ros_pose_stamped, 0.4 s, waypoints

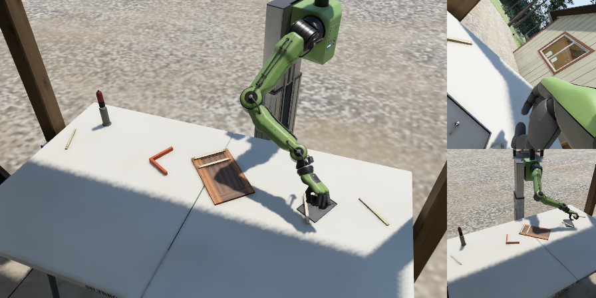R 432 -554 82, 22 -37 -90, 95 -13 28, 7, tips 17 31 106, 18 63 108, 6 43 74, -10 40 66. Base. Camera 780 -1505 1197, -49 58 -65, 76 64 -1
pose: {position: {x: 0.4322, y: -0.5537, z: 0.0818}, orientation: {x: 0.752, y: 0.622, z: -0.035, w: 0.216}}
gripper: {position: 0.0070}
thumb: {thumb_x: 0.0174, thumb_y: 0.0310, thumb_z: 0.1064}
index: {index_x: 0.0178, index_y: 0.0629, index_z: 0.1081}
middle: {middle_x: 0.0060, middle_y: 0.0432, middle_z: 0.0740}
ring: {ring_x: -0.0101, ring_y: 0.0398, ring_z: 0.0663}
base: {forward: 0.0000, left: 0.0000, turn_left: 0.000}

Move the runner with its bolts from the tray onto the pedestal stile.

pose: {position: {x: 0.4201, y: -0.5511, z: 0.0808}, orientation: {x: 0.880, y: 0.448, z: -0.049, w: 0.150}}
gripper: {position: 0.0063}
thumb: {thumb_x: 0.0174, thumb_y: 0.0309, thumb_z: 0.1065}
index: {index_x: 0.0181, index_y: 0.0623, index_z: 0.1074}
middle: {middle_x: 0.0060, middle_y: 0.0432, middle_z: 0.0733}
ring: {ring_x: -0.0101, ring_y: 0.0398, ring_z: 0.0664}
base: {forward: -0.0001, left: 0.0000, turn_left: 0.001}
